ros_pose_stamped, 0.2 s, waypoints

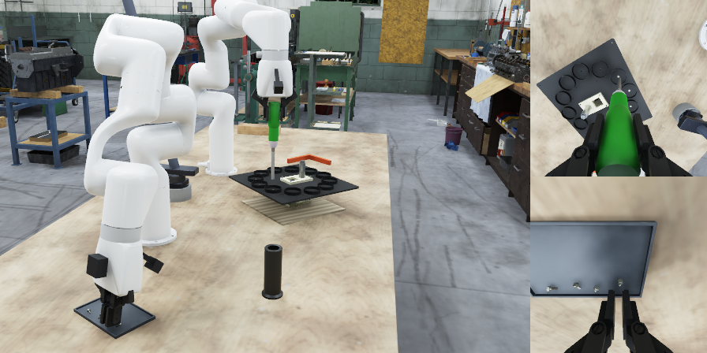R 163 -766 41, -10 -19 -98, 88 -47 0, 8. L 347 -92 327, 1 -2 -100, -95 -30 0, 34. Camera 630 -1581 596, -19 94 -29, 98 21 2
right_pose: {position: {x: 0.1626, y: -0.7658, z: 0.0407}, orientation: {x: 0.852, y: 0.512, z: -0.091, w: 0.055}}
right_gripper: {position: 0.0084}
left_pose: {position: {x: 0.3466, y: -0.0920, z: 0.3267}, orientation: {x: 0.806, y: -0.592, z: 0.009, w: 0.004}}
left_gripper: {position: 0.0338}

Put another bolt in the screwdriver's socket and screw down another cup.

right_pose: {position: {x: 0.1627, y: -0.7659, z: 0.0377}, orientation: {x: 0.859, y: 0.501, z: -0.092, w: 0.054}}
right_gripper: {position: 0.0092}
left_pose: {position: {x: 0.3467, y: -0.0921, z: 0.3274}, orientation: {x: 0.806, y: -0.592, z: 0.010, w: 0.003}}
left_gripper: {position: 0.0000}
